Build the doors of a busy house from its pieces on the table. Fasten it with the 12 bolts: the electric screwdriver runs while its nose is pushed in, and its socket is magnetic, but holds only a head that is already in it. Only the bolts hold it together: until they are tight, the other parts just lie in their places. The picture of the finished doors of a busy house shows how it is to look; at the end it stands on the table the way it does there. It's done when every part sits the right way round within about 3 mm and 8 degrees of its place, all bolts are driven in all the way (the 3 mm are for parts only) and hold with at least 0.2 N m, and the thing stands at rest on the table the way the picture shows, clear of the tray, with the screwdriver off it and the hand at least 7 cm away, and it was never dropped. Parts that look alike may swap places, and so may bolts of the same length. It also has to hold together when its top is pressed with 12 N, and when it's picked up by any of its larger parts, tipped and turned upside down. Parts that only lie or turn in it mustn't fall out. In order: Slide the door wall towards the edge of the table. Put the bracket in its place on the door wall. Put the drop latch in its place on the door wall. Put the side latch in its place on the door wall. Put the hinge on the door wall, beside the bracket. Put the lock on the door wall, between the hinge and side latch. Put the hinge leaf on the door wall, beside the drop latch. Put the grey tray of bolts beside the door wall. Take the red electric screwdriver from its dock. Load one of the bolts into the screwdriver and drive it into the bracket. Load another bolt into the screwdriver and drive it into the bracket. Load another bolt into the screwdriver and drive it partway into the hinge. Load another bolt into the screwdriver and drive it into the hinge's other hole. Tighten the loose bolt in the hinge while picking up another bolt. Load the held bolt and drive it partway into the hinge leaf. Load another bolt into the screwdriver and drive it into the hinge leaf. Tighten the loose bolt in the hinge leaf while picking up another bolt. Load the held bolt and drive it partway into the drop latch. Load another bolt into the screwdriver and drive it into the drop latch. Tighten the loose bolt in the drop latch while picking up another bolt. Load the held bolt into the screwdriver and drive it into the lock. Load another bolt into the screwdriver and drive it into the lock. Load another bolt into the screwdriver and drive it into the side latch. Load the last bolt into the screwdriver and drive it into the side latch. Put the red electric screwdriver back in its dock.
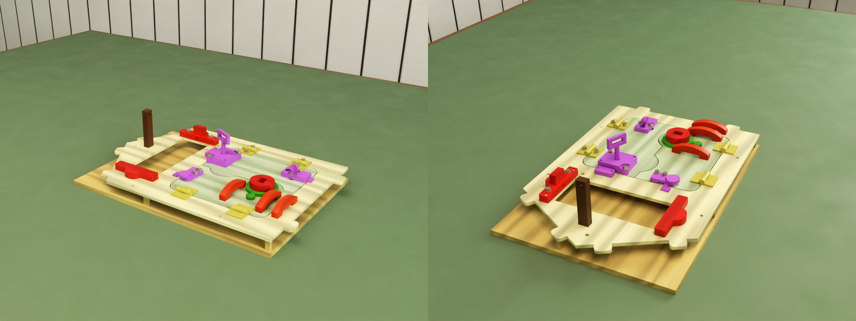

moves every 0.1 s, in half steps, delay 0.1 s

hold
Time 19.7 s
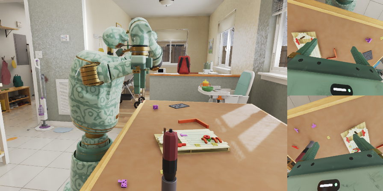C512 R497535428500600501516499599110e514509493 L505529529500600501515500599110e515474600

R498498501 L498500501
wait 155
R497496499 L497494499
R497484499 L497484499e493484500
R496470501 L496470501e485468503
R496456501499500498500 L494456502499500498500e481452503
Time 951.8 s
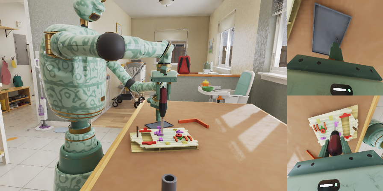C512 R524551462499600501401499489034e474495408 L524601527499600500446500584000e479553583

hold
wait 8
R498498501
R498502501
R498506501
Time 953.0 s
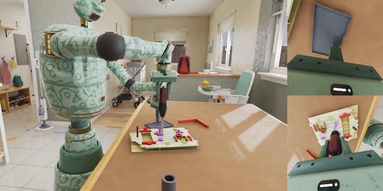C512 R524551462499600501401499489034e474495408 L525601528499600500446500584000e479553583

R497508499
R497508499
R498496501
hold
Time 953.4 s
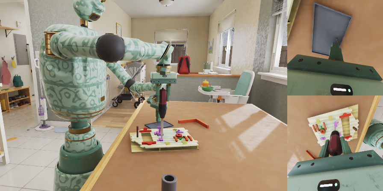C512 R524552462499600501401499489034e474496408 L524601528499600500446500584000e479553583

hold
hold
hold
hold
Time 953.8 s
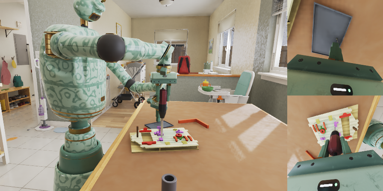C512 R524553462499600501401499489034e474496408 L525601528499600500446500584000e479553583

R499496498
hold
hold
hold
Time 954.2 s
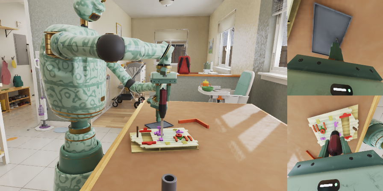C512 R524553462499600501401499489034e474496408 L525601528499600500446500584000e479553583

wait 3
R494498499
hold
R498500497
hold
R502500499
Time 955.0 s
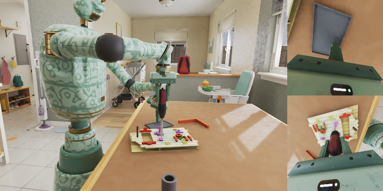C512 R523553461499600501401499489034e474496407 L525601528499600500446500584000e479553583

hold
R501500502
R499498503
R499498503
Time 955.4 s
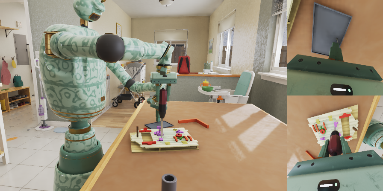C512 R524553461499600501401499489034e474496407 L525601528499600500446500584000e479553583

R499498503
R497498502
hold
R496498501
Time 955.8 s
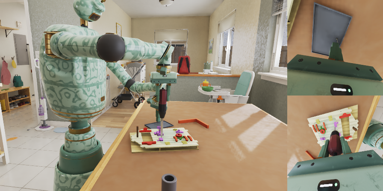C512 R524553462499600500401499489034e474496408 L525601528499600500446500584000e479553583

R497498499
hold
R499498498
hold
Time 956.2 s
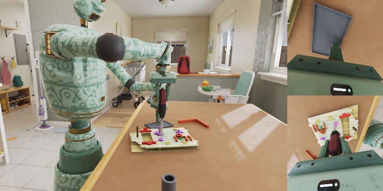C512 R523553462499600501401499489034e474496407 L525601528499600500446500584000e479553583

R500500500
hold
hold
hold
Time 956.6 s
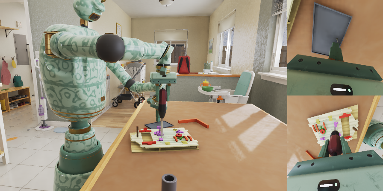C512 R523553462499600501401499489034e474496407 L525601528499600500446500584000e479553583

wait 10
R499498503
hold
R498498504
hold
R497498499
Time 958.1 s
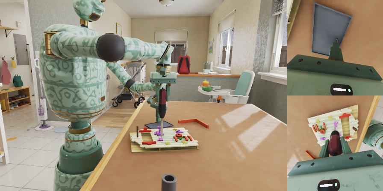C512 R523553462499600500401499489034e474496408 L525601528499600500446500584000e479553583

hold
R499496498
R499496498
R501498497
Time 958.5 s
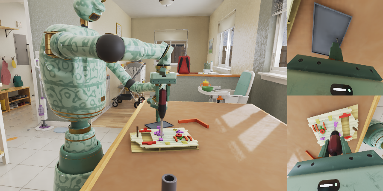C512 R523553462499600501401499489034e474496407 L525601528499600500446500584000e479553583

hold
R501500502
R501500502
R499500503
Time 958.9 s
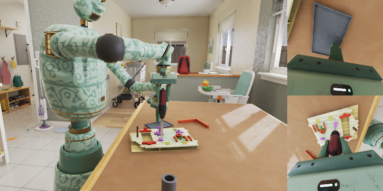C512 R524553462499600501401499489034e474497408 L525601528499600500446500584000e479553583

R499500503
hold
R497500502
hold
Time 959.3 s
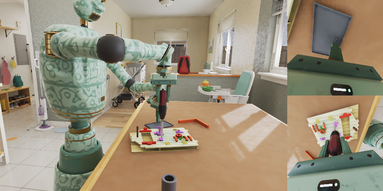C512 R524554462499600501401499489034e474497408 L525601528499600500446500584000e479553583

R497498499
R499498498
hold
hold
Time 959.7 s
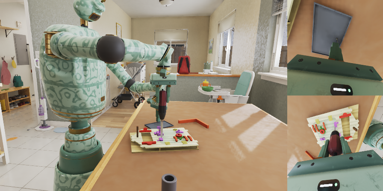C512 R524554462499600501401499489034e474497408 L525601528499600500446500584000e479553583

hold
Re501490502
hold
hold
hold
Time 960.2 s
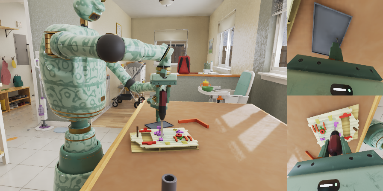C512 R524554462499600501401499489034e474496408 L525601528499600500446500584000e479553583

hold
R497500499
R497504499
R500508500
R500512500
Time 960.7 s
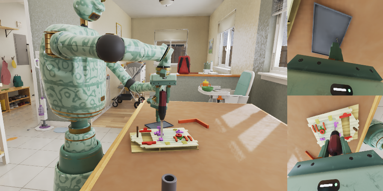C512 R523555462499600501401499489034e474497408 L525601528499600500446500584000e479553583

hold
hold
hold
hold
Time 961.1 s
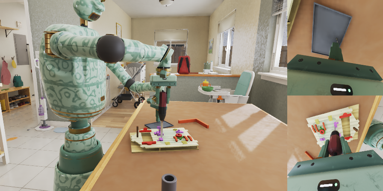C512 R524556462499600501401499489034e474497408 L524601528499600500446500584000e479553583

R497508499
hold
hold
R500508500
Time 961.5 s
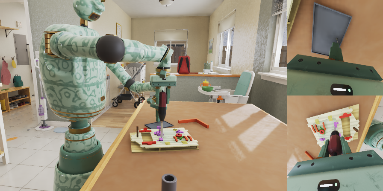C512 R523556462499600501401499489034e474497408 L524601528499600500446500584000e479553583

hold
hold
hold
hold
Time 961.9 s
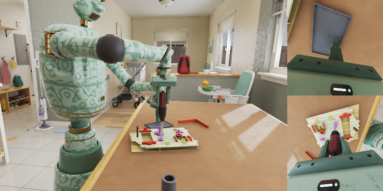C512 R524556462499600501401499489034e474497408 L524601528499600500446500584000e479553583

hold
hold
hold
R497508499
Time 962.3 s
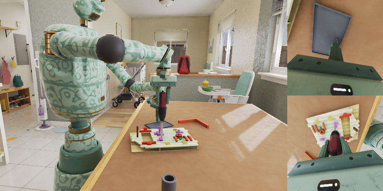C512 R524556462499600501401499489034e474497408 L524601528499600500446500584000e479553583

hold
hold
R500508500
hold
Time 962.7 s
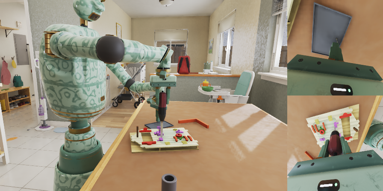C512 R523556462499600501401499489034e474498408 L524601528499600500446500584000e479553583

hold
hold
hold
R497508499
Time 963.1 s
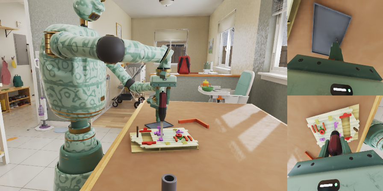C512 R524556462499600501401499489034e474498408 L524601528499600500446500584000e479553583

hold
hold
R500508500
hold
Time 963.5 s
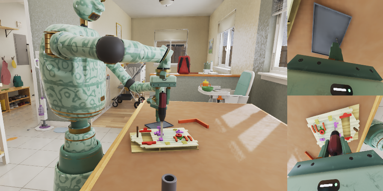C512 R523557462499600501401499489034e474498408 L524601528499600500446500584000e479553583

hold
hold
hold
R497508499
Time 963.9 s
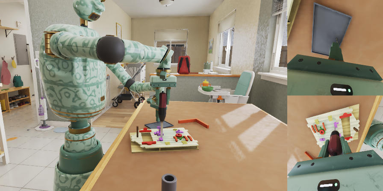C512 R524557462499600501401499489034e474498408 L524601528499600500446500584000e479553583

hold
hold
R500508500
hold
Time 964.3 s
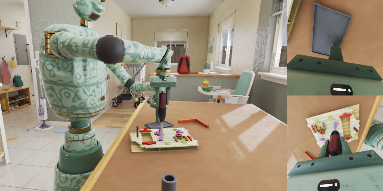C512 R523557462499600501401499489034e474498408 L524601528499600500446500584000e479553583

hold
hold
L497500499
L493500497500498500500
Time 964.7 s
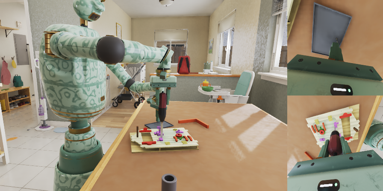C512 R524557462499600501401499489034e474498408 L524601528499600500446500584000e479553583

L492500496
R499508498 L491498494500498500500
L488498493500496500500
L488500493
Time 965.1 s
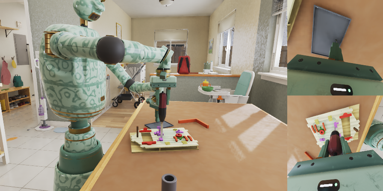C512 R524557462499600501401499489034e474498408 L523601527500600500445500583000e478553583

R498508501 L489500495500498500500
L492500496502498499500
L493504497
L496506498500498500500
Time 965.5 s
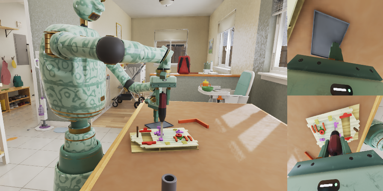C512 R524557462499600501401499489034e474498408 L521601526500600500443500582000e477554583

L500508500
L501508502
L500508500
L500506500
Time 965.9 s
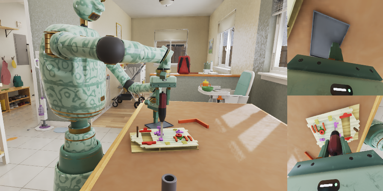C512 R524557462499600501401499489034e474498408 L520603526500600500442500582000e476555583

L500500500
hold
hold
hold
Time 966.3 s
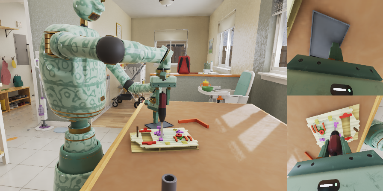C512 R524557462499600501401499489034e474498408 L520603526500600500442500582000e476555583

hold
hold
hold
hold
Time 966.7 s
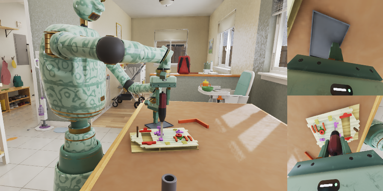C512 R524557462499600501401499489034e474498408 L520603526500600500442500582000e476555583

L500502500
L501502497
L502502496
L504502492
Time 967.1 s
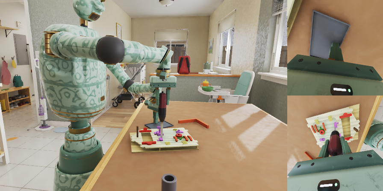C512 R523557462499600501401499489034e474498408 L520603526500600500442500582000e476554582

L504502492
L503502491
L504502492
L503502493
